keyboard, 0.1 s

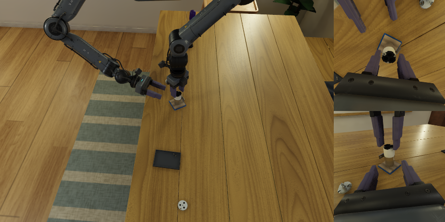R -30 858 729, 93 20 -32, -29 -14 -95, 60. L 50 826 703, 2 100 0, 73 -2 68, 43. Base. Camera 918, 0 81 58, 100 0 0

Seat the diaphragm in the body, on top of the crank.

L> r3
